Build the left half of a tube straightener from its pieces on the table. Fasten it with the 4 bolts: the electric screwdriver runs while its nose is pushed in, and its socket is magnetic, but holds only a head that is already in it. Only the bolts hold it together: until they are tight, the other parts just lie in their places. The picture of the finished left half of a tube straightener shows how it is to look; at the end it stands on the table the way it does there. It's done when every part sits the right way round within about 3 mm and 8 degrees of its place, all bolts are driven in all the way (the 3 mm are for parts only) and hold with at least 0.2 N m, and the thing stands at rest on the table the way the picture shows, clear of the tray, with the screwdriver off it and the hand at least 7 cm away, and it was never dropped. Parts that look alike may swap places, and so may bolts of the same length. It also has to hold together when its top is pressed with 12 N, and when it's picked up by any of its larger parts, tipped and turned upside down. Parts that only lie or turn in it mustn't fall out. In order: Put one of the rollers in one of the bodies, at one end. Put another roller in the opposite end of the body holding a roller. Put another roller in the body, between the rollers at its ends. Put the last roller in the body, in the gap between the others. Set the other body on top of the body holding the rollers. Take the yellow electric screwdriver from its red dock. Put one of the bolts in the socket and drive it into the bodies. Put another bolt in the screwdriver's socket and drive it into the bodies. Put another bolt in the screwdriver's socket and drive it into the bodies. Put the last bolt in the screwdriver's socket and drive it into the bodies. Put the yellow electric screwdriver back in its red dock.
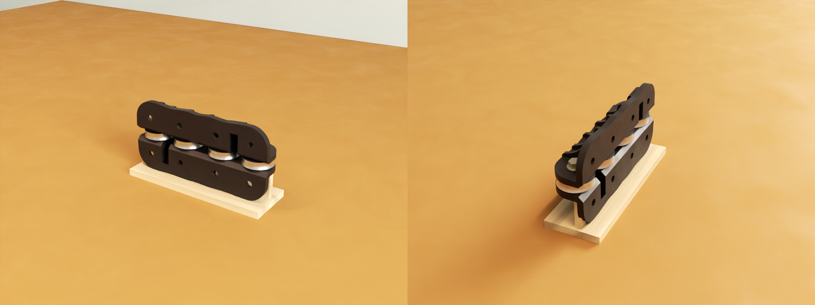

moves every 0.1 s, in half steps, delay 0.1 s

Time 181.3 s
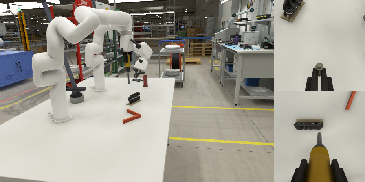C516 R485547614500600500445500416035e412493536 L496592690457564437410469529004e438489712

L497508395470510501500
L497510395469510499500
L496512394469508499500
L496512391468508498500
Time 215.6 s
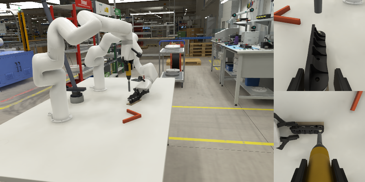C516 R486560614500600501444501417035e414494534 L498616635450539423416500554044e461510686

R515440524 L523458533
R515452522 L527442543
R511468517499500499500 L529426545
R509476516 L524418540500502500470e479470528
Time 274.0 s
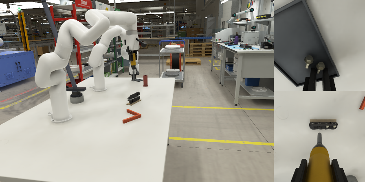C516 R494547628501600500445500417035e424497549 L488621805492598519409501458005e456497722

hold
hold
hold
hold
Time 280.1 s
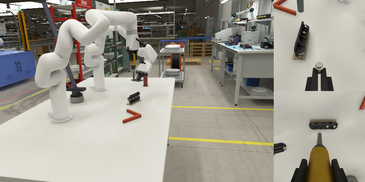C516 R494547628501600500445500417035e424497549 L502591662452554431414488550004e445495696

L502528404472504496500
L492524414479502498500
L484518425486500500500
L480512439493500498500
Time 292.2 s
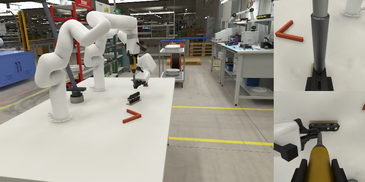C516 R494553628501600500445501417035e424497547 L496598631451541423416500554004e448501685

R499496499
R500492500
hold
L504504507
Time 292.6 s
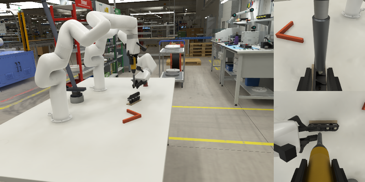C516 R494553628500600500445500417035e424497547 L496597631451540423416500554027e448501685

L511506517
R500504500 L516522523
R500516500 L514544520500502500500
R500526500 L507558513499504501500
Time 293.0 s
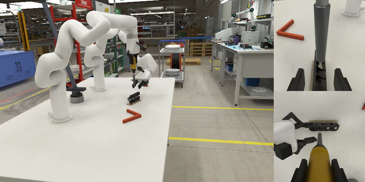C516 R494553628501600500445500417035e424497547 L498599634451540423416500554044e450503685

R500530500 L506552506
R501534501 L503546503e520532481
R500536500 L499542499
R500530500 L497534497
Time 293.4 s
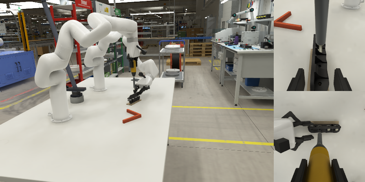C516 R494560628501600500445500417035e425498546 L499611636449539423417500555044e457510681

R499520501 L497526497
R500512500e496498501 L497516497
hold
hold
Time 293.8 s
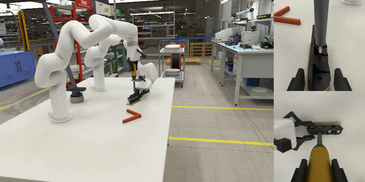C516 R494565628500600500445500417035e426499546 L499616635449539423417500555044e459513679

L501500501500500500460
L500500500500500500460
L500500500500500500460
hold
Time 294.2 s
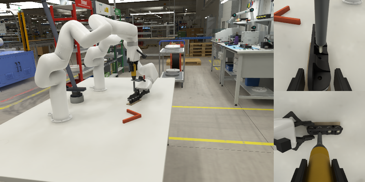C516 R494565628501600500445500417035e426498546 L499617635449539423417500555043e459514679

L500500500500500500465
hold
hold
hold
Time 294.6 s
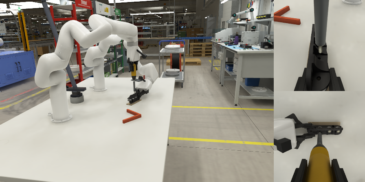C516 R494565628501600500445500417035e426498546 L499617635449539423417500555028e459514679

hold
hold
hold
hold
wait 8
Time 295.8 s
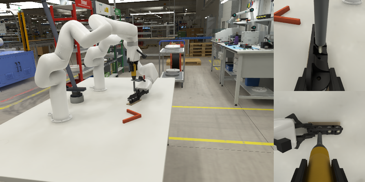C516 R494565628501600500445500417035e426498546 L499617635449539423417500555028e459514679

hold
hold
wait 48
R501502499
R503506500
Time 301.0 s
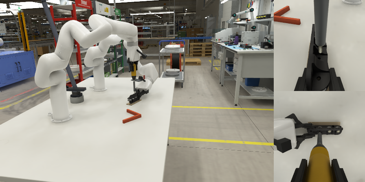C516 R494565628501600500445500417035e426498546 L499617635449539423417500555028e459514679

R501508499
R500506500
R501506501
R503508500
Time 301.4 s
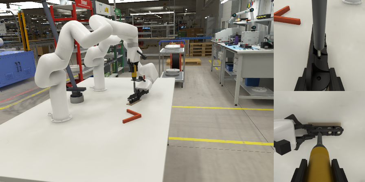C516 R494567628501600500445500417035e426499546 L499617635449539423417500555028e459514679

R500508500
hold
R499502501
R500500500
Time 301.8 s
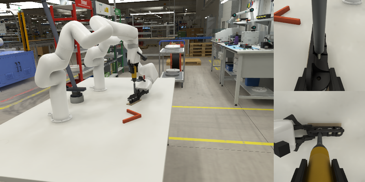C516 R494569628501600500445500417035e427499546 L499617635449539423417500555028e459514679

hold
R501500499
hold
R499502499
R500502500
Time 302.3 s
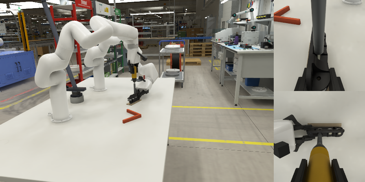C516 R495569628500600500445500417035e427499545 L499617635449539423417500555028e459514679

R500504500
R500504500
R500506500
hold
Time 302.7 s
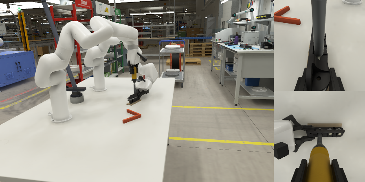C516 R494571628501600500445500417035e427500545 L499617635449539423417500555028e459514679

R500500500
hold
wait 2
R500500500
R500504500 L500502500
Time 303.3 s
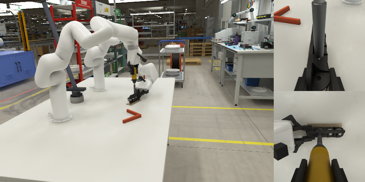C516 R494571628501600500445500417035e427500545 L499617635449539423417500555028e459514679

R499508499 L500504500
R500508500 L500508500
R500512500 L500510500
R500514500 L500512500
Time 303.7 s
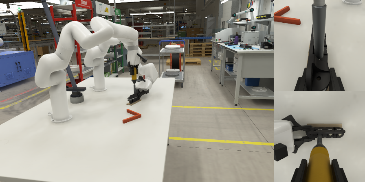C516 R494572628501600500445500417035e428500545 L499617635449539423417500555028e459514679

R499514499 L497514500
R500514500
hold
hold
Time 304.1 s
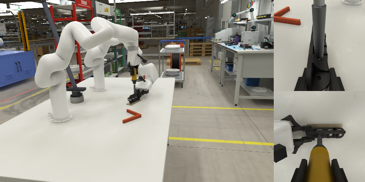C516 R495573628500600499445500417035e428500545 L499617635449538423417500555028e460514679

R499512499
hold
R499512499
hold
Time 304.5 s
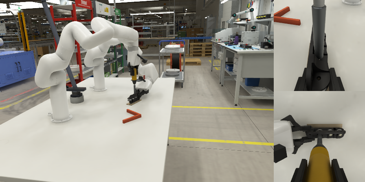C516 R494573628500600499445500417035e428500545 L499617635449538423417500555028e460514679

R499512499
hold
R499514499
hold
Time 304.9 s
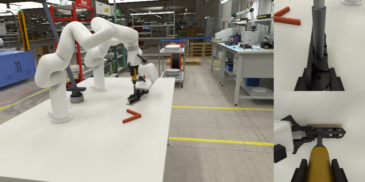C516 R494573628501600499445500417035e428500545 L499617635449538423417500555028e460514679

hold
hold
hold
hold
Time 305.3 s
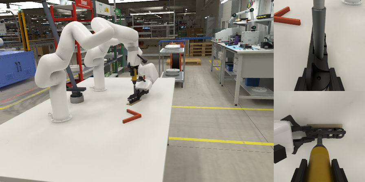C516 R494573628501600500445500417035e428500545 L499617635449538423417500555028e460514679

R499512499
hold
R500512500
R500514500
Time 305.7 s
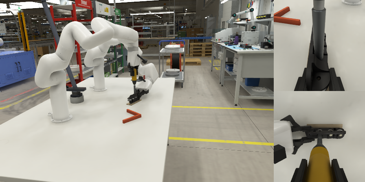C516 R494574628501600500445500417035e428500545 L499617635449538423417500555028e460514679

hold
hold
hold
hold
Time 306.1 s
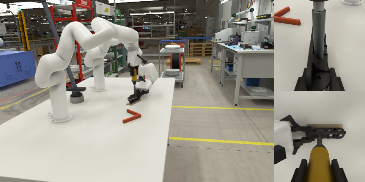C516 R495574628500600499445500417035e428501545 L499617635449538423417500555028e460514679

R499512499
hold
R499512499
R499512499
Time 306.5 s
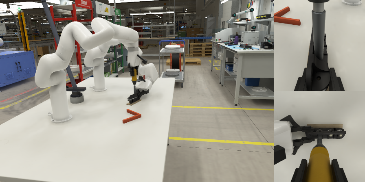C516 R495574628500600500445500417035e428501545 L499617635449538423417500555028e460514679

hold
R499512499
hold
L497514500
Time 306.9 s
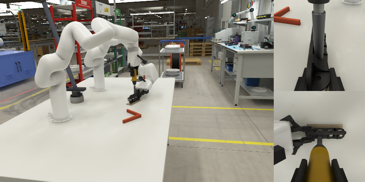C516 R495574628500600500445500417035e428501545 L499617635449538423417500555028e460514679

hold
hold
hold
hold
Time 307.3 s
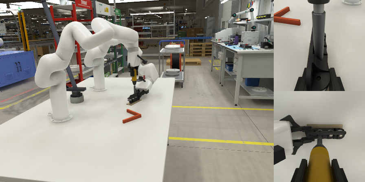C516 R495574628500600500445500417035e428501545 L499617635449538423417500555028e460514679

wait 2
R499506499
R499500499
R499494499
R500492500
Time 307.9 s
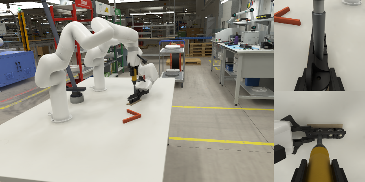C516 R494574628501600500445500417035e428500545 L499617635449538423417500555028e460514679

R500488500
R501480501
R501476501
R500482500
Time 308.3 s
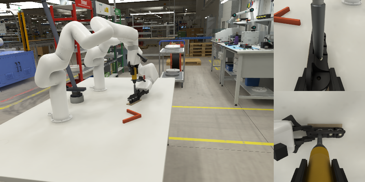C516 R495571628501600500445501417035e428500545 L499617635449538423417500555028e460514679

R499490499
hold
hold
hold
hold
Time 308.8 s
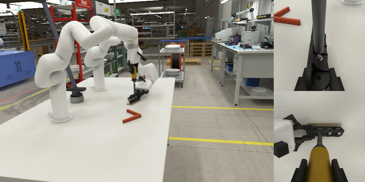C516 R494569628501600500445500417035e427500545 L499617635449538423417500556028e460514679

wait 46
R500490500 L497512500503500500516
R500476500 L497506500
R500456503 L497502500
R494436506
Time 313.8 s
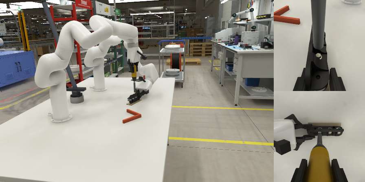C516 R494566628501600500445501417035e427499545 L498617635449539423417499556034e460514679

R491418517e485486522 L504490504
R485416531 L508484514
R492428535500500500500 L516466526
R515450524 L525448537
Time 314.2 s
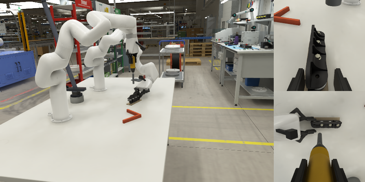C516 R492550632501600500445501417035e425497549 L500615637449539423417500555044e459513680

R534476512 L530434543e491474525
R535494502 L530422540
R521502502 L522422543503500500500
L514432564510498499500
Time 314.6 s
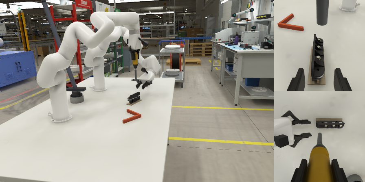C516 R498546635500600500445500417035e429500555 L505600645449539423417500555044e458508685

L503452585518496499470e469462532
L493470600523496498500
L490486609526494498500
L492496610526494498500e475476526
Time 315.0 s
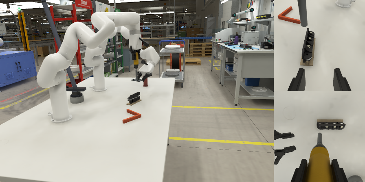C516 R499546635501600500445501417035e430501555 L505591665453550427414494551038e451499693

L490496606526494498500
L490496603526492498500
L490494606527492496500
L492494604527492496500e474482525
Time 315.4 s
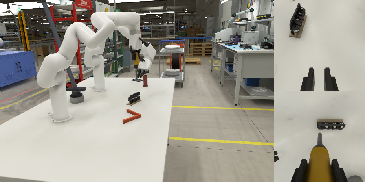C516 R499546635501600500445501417035e430501555 L503590688459564435411487544014e445494700

L492498604527492496500
L493500606527490496500
L495502602524490496500
L493504600526490495500e483490519
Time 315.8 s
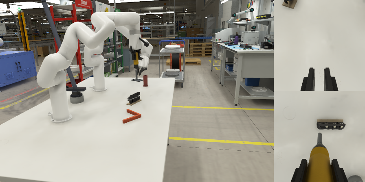C516 R499546635501600500445501417035e430501555 L501589710465576445408482534014e439490706

L490506606526490495500
L490508600524490494500
L492512602524488494500e490496512
L492514602524488494500
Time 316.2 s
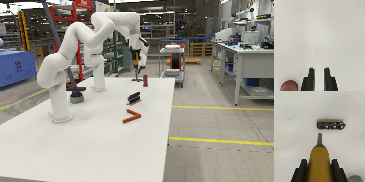C516 R499546635501600500445501417035e430501555 L499591733472586457404481522014e436488711

L490518603524488494500e504502499
L490518609523488492500
L493520603523488492500e521508493
L494524607524486491500
